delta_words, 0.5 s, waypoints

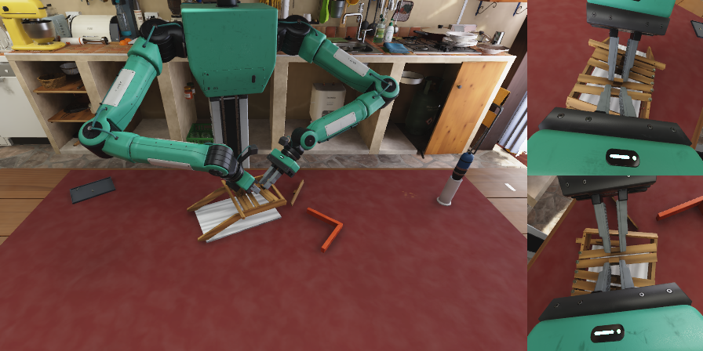R -28 603 735, 45 81 38, 66 -1 -76, 16. L 9 600 759, -65 60 -47, -58 0 81, 16. Base. Camera 700, 0 60 80, 100 -1 0

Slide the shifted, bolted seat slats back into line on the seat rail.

R near 4 tipaway 0 close 16 L right 3 down 4 away 2 tipaway 1 tipright 1 close 16 B500500500
